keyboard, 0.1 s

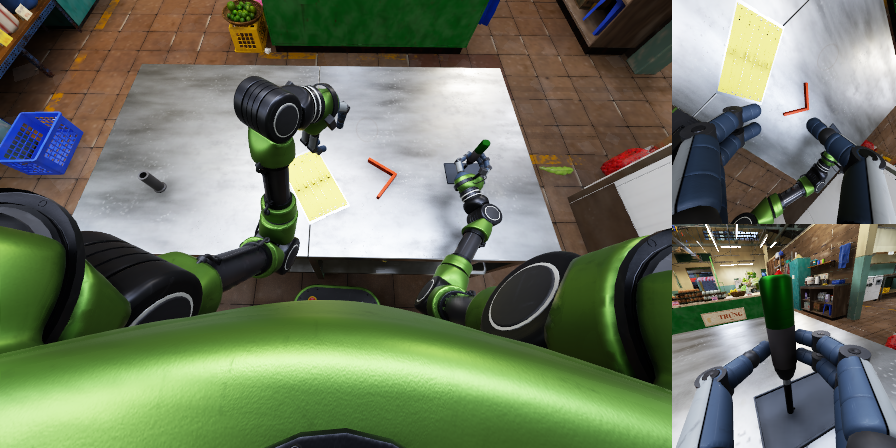R 491 693 520, 39 1 92, 92 1 -39, 23, tips 0 -21 145, 12 19 146, -12 19 146. L -16 448 403, 15 93 35, 71 -34 61, 50, tips 0 34 145, 12 -33 146, -12 -33 146. Base. Camera 1577, 0 93 36, 100 0 0

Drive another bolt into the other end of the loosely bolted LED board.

R> d4 w3 q1 x15
